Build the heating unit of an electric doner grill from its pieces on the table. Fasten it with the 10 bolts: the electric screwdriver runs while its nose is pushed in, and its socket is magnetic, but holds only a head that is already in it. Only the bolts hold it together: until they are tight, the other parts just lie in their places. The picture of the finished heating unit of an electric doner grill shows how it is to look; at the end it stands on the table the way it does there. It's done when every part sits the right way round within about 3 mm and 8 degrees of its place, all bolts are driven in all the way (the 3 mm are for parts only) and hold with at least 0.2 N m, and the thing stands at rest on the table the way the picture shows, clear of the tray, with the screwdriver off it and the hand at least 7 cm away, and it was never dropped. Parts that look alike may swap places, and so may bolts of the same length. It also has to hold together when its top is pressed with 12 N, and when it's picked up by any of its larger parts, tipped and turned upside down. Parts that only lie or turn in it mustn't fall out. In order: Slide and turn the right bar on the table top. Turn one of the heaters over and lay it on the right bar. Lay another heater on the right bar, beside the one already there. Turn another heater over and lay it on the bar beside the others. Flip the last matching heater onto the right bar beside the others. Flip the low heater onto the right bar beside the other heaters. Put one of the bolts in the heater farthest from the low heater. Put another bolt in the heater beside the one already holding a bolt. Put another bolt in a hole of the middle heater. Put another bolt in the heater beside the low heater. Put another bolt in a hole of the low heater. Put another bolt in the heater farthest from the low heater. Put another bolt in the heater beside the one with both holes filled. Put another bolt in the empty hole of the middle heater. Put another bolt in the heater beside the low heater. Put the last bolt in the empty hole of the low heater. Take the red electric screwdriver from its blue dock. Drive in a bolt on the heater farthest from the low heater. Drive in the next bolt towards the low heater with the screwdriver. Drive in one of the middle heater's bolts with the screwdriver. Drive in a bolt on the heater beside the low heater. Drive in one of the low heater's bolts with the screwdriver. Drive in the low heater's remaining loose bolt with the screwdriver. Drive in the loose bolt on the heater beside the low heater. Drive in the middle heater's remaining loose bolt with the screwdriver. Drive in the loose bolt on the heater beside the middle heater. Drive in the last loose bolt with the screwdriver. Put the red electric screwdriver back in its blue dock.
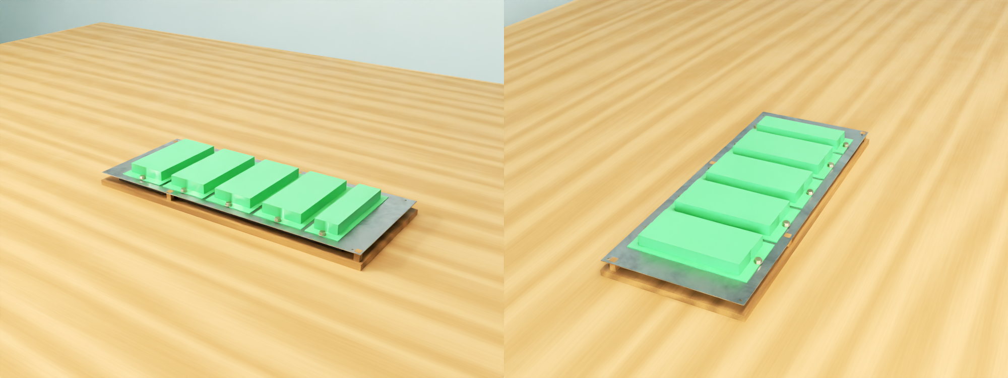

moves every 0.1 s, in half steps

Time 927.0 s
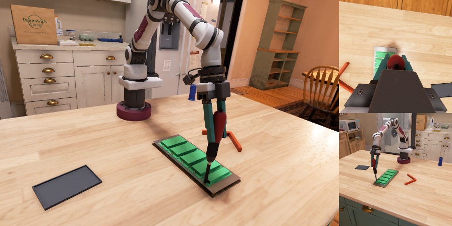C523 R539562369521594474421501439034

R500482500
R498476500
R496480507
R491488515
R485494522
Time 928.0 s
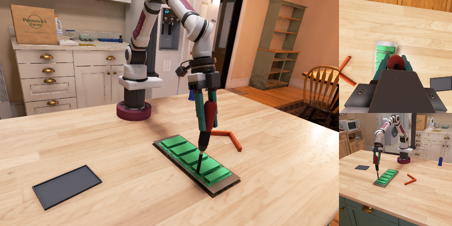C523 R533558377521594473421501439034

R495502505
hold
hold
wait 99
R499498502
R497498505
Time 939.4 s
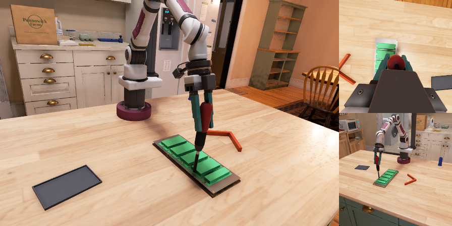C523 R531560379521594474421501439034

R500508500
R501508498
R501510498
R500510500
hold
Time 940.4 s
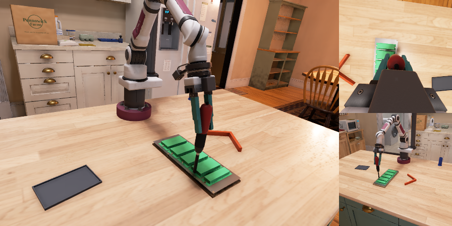C523 R531561379521594474421501439034

hold
hold
hold
hold
R500508500
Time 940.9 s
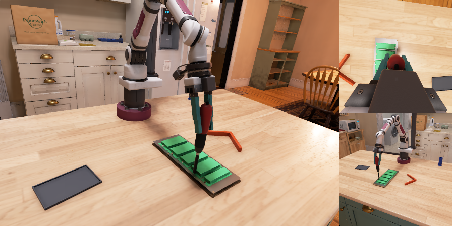C523 R531562379521594474421501439034

hold
hold
hold
hold
hold
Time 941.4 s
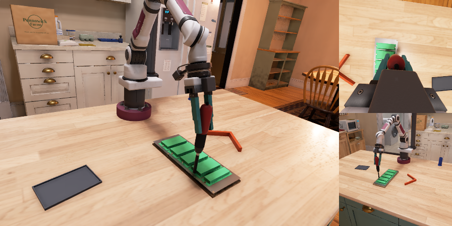C523 R531562379521594474421501439034

hold
R500508500
hold
hold
hold
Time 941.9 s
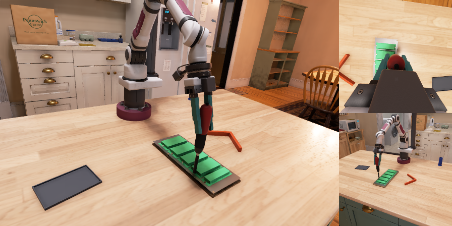C523 R531562379521594474421501439034

hold
hold
hold
R500508500
hold
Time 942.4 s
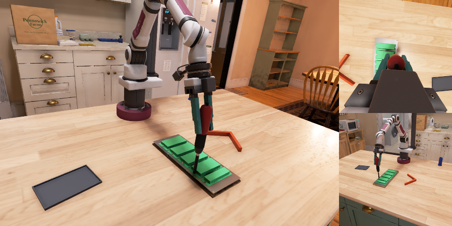C523 R531562379521594474421501439034

hold
hold
hold
hold
hold
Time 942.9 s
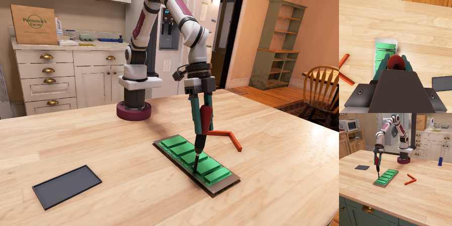C523 R531562379521594474421501439034

hold
hold
hold
hold
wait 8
R500500500
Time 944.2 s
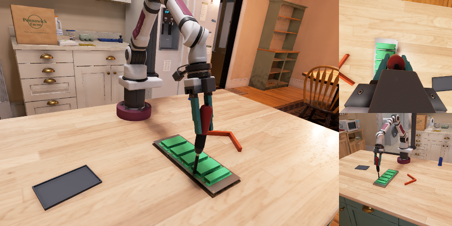C523 R531562379521594474421501439034

R500490500
R500484500
R499478502
R496478507
R489484515
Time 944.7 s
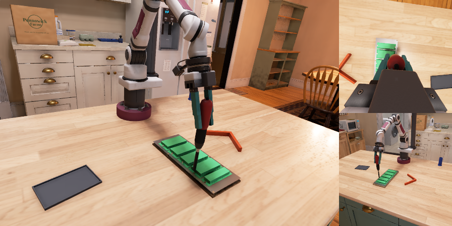C523 R531558380521594473421501439034

R481492523
R475496531
R473500533
R477502530
R483502523
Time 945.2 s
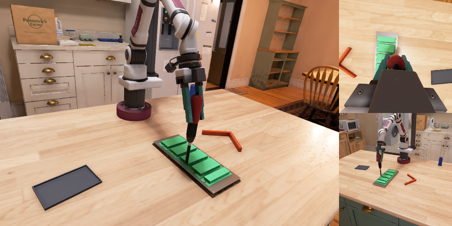C523 R525558387521594473421501439034

R489502515
hold
R499500502
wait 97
R499498502
R496498507
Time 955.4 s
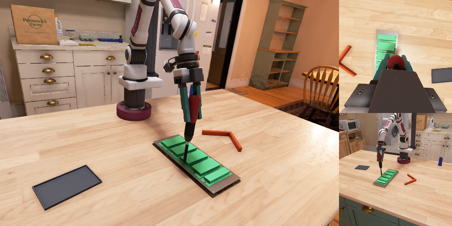C523 R524558389521594474421501439034

R494500510
R494500508
R496504507
R497504505
R499504502
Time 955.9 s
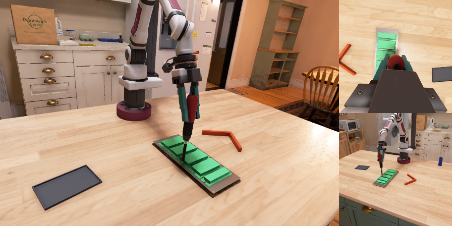C523 R523559390521594474421501439034

R499502502
hold
R500500500
R500502500
R500504500
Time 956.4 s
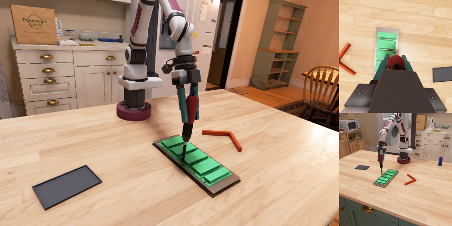C523 R523560391521594474421501439034

hold
hold
R502500500
R501500498
R501500496
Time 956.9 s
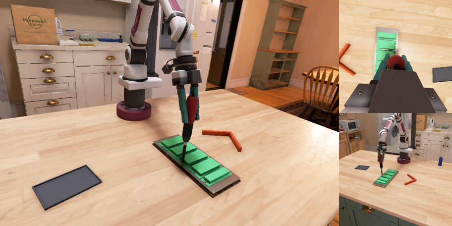C523 R523560390521594474421500439034

R501500496
R501498496
R501498496
hold
R500498498
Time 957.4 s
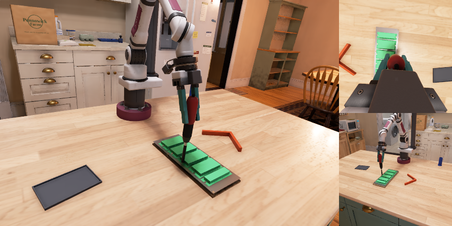C523 R523560390521595475421501439034

R500496500
R500494502
hold
R500496500
R498502500
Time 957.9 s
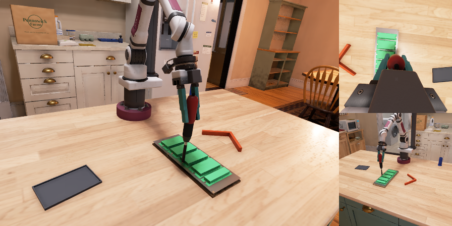C523 R523560390521594474421501439034

R500504500
hold
hold
hold
hold
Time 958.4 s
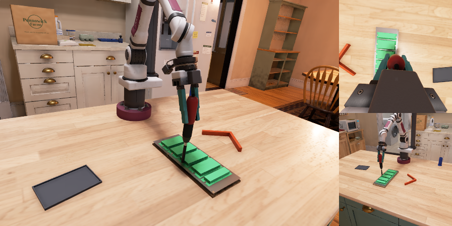C523 R523561390521594474421501439034

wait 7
R500502500
R500504500
R500508500
R500508500
R500508500
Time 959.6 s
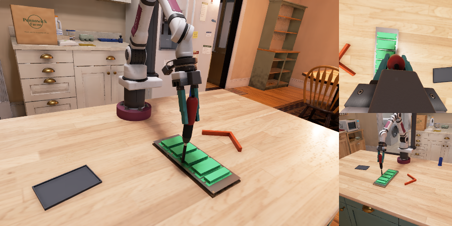C523 R523561390521594474421501439034

R500508500
hold
hold
hold
R500508500
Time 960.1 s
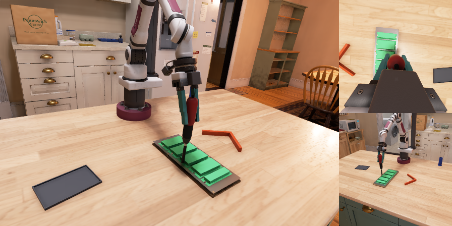C523 R523561390521594474421501439034

hold
hold
hold
hold
hold
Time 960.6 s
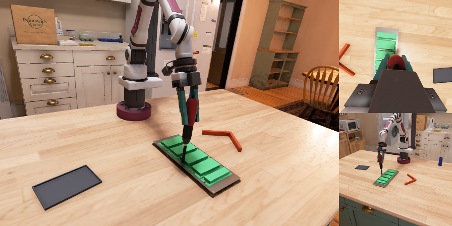C523 R523562390521594474421501439034

hold
hold
hold
hold
R500508500
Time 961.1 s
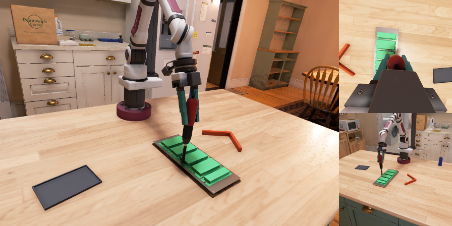C523 R523562390521594474421501439034

hold
hold
hold
hold
hold
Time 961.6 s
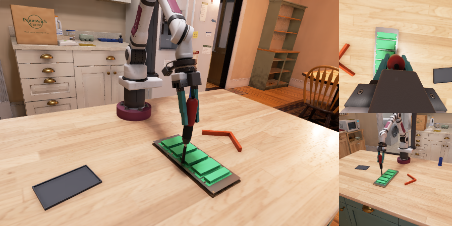C523 R523562390521594474421501439034

hold
hold
R500506500
hold
R500508500
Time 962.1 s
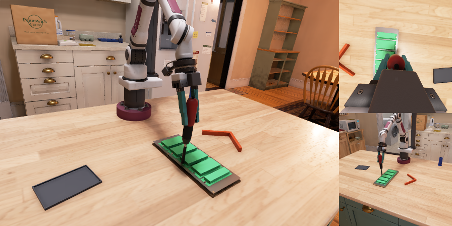C523 R523562390521594474421501439034

hold
hold
hold
hold
hold
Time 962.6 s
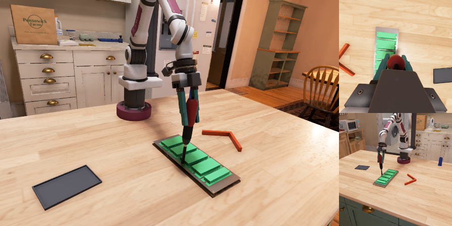C523 R523562390521594474421501438034

hold
hold
hold
hold
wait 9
R500502500
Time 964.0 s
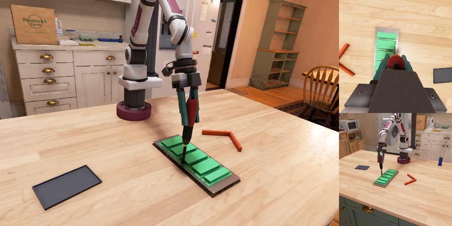C523 R523562390521594474421501439034

R500494500
R500486500
R499482502
R497476505
R492482510
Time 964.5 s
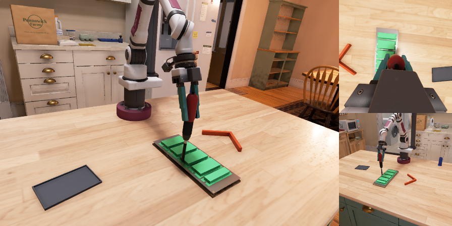C523 R523558391521594474421501439034

R484490520
R477494530
R473498533
R477500530
R481502525
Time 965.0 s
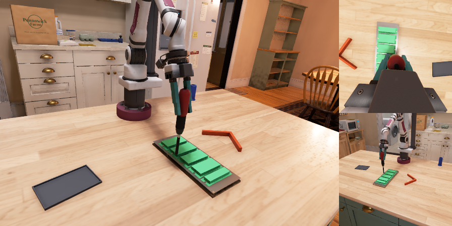C523 R517558398521594473421501439034

R486502518
R493502512
R497500505
hold
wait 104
R499500502
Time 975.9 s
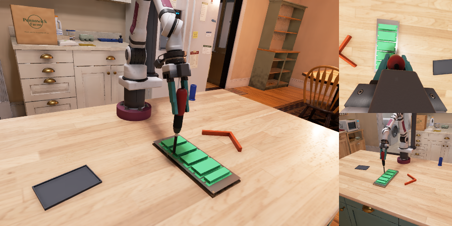C523 R516558400521594474421501439034

R495500505
R494500508
R493502506
R495504505
R497504503
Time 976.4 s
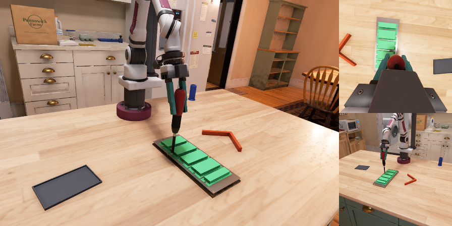C523 R514559401521594474421501439034

R499504502
R500504500
R500504500
R500504500
R500504500
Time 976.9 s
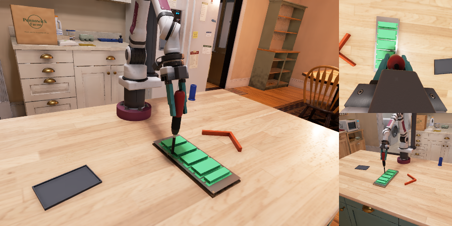C523 R514561401521594474421501439034

R500504500
R500506500
R500508500
R500508500
R500508500
hold
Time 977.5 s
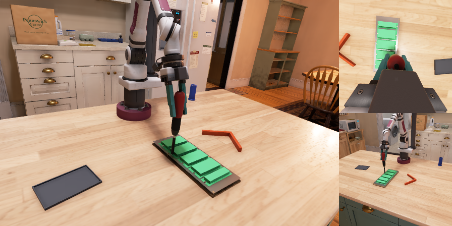C523 R514561401521594474421501439034

hold
R500506500
hold
hold
R500508500
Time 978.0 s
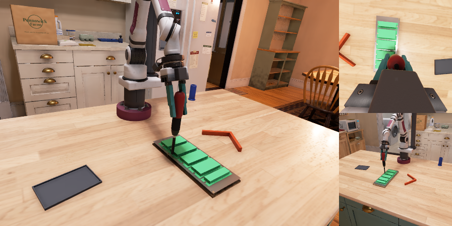C523 R514562401521594474421501439034

hold
hold
hold
hold
hold
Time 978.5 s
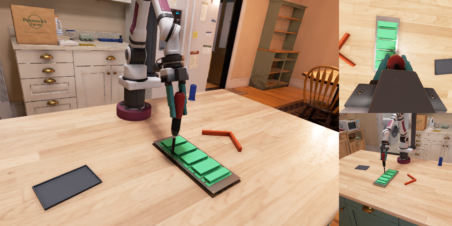C523 R514562401521594474421501439034

hold
hold
hold
hold
R500508500
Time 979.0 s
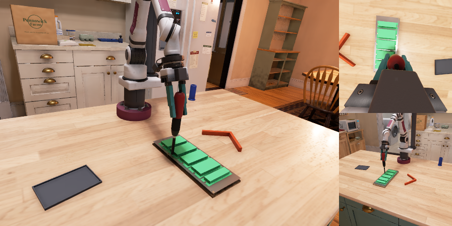C523 R514562401521594474421501439034

hold
hold
hold
hold
hold
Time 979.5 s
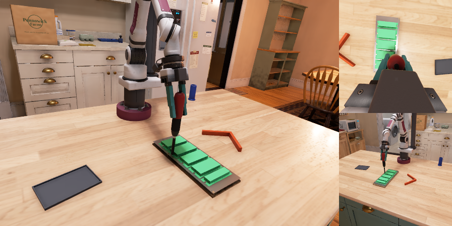C523 R514562401521594474421501439034

hold
hold
hold
hold
hold
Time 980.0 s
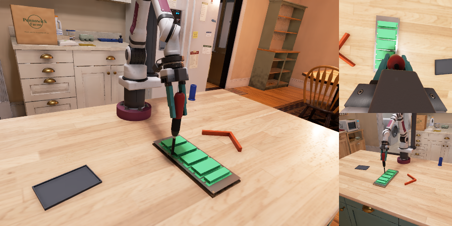C523 R514562401521594474421501439034

hold
R500506500
hold
hold
hold
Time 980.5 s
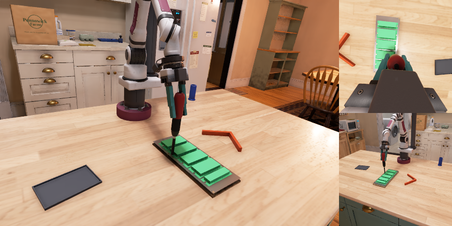C523 R514562401521594474421501438034

R500506500
hold
hold
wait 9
R500498500
R500490500
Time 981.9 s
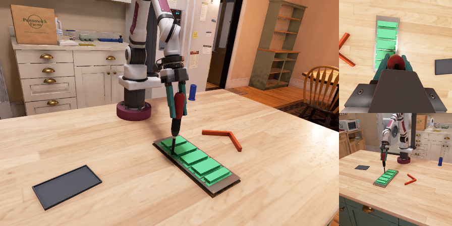C523 R514562401521594474421501439034

R500484500
R499478502
R494478508
R487486515
R481492525
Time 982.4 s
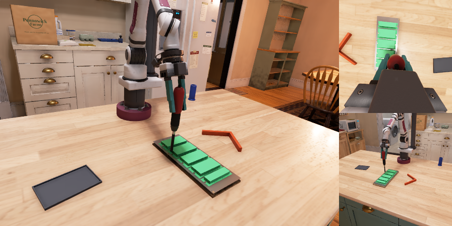C523 R513558403521594474421501439034

R477496532
R475500533
R476502529
R482502521
R491502513
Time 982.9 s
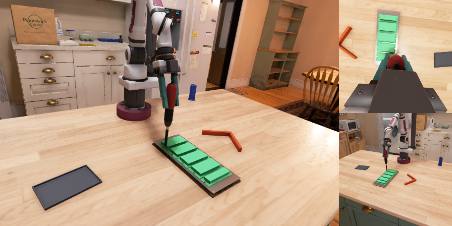C523 R508558410521594473421501439034

R496502507
hold
hold
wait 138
R497498505
R494500508
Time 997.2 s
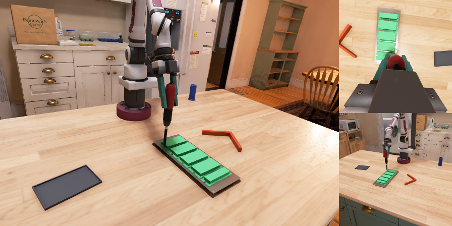C523 R507559411521594474421501439034

R494502508
R495504505
R499504502
R498504500
R500504500
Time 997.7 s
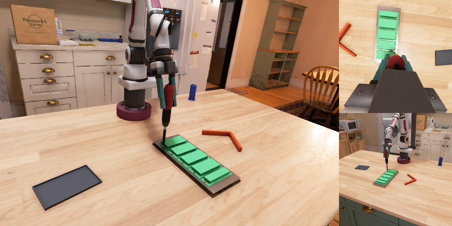C523 R506560412521594474421501439034

R500504500
R500504502
R499504502
R500504500
R500506500
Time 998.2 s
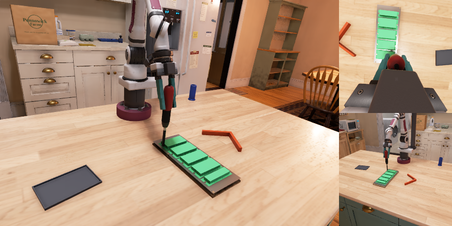C523 R506561413521594474421501439034

R500508500
hold
R500508500
hold
hold
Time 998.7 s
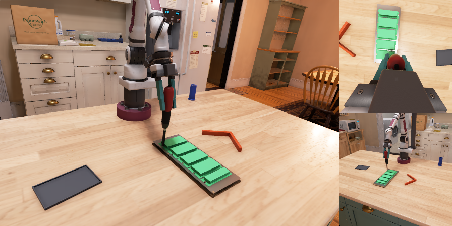C523 R506562413521594474421501439034

hold
hold
hold
R500506500
hold
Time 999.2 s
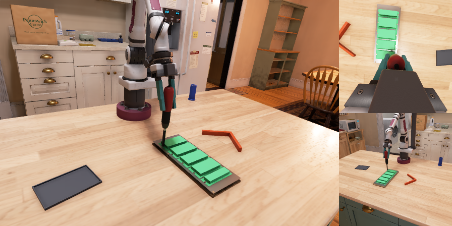C523 R506562412521594474421501439034

hold
hold
R500506500
hold
R500506500
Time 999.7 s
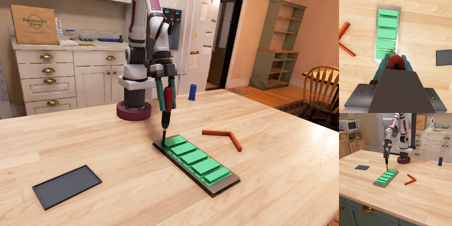C523 R506562412521594474421501439034

hold
hold
R500506502
hold
R500506500
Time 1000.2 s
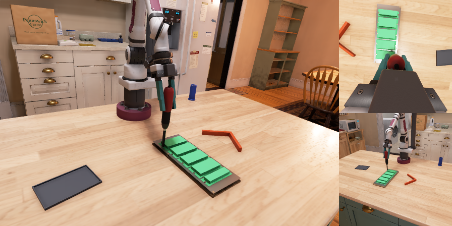C523 R506562413521594473421501439034

hold
R500506500
hold
hold
R500506500
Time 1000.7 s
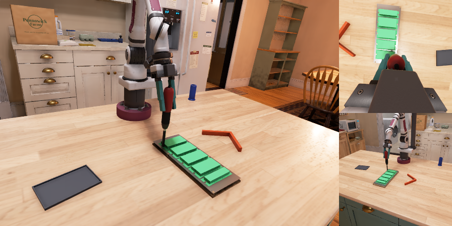C523 R506562413521594474421501439034

hold
hold
R500506500
hold
hold
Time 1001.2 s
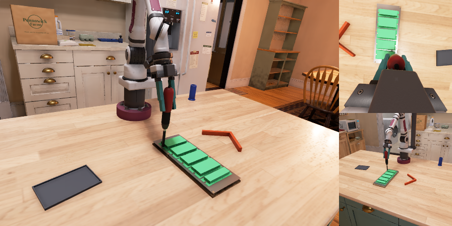C523 R506562413521594474421501439034

hold
hold
hold
hold
R500506500
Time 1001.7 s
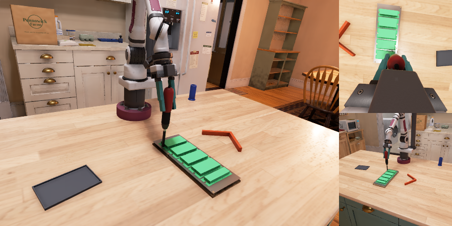C523 R506562413521594474421501439034

hold
hold
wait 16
R500498500
R500476500
R509460504502500500500
